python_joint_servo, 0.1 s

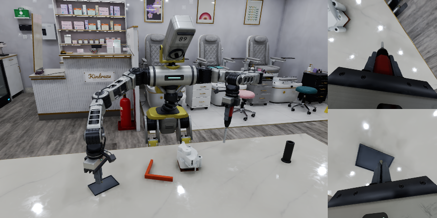R joints 70 43 -78 45 -98 78 -64, 552 -424 50, 1 1 -100, 91 -42 0, 3. L joints 90 68 -82 126 -85 94 94, 350 250 215, 0 -4 -100, -58 81 -3, 33. Torso joints 397. Base. Camera 1329 -301 645, -92 18 -34, 19 98 1
right.servo_j([1.224, 0.754, -1.353, 0.781, -1.718, 1.369, -1.121])
right.gripper.move(0.003)
left.servo_j([1.564, 1.182, -1.439, 2.192, -1.482, 1.645, 1.635])
left.gripper.move(0.033)
torso.move(0.397)
base.move(0.000, 0.000, 0.000)

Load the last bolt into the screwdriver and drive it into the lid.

right.servo_j([1.198, 0.821, -1.320, 0.951, -1.658, 1.392, -1.091])
right.gripper.move(0.000)
left.servo_j([1.604, 1.099, -1.380, 2.143, -1.388, 1.646, 1.675])
left.gripper.move(0.023)
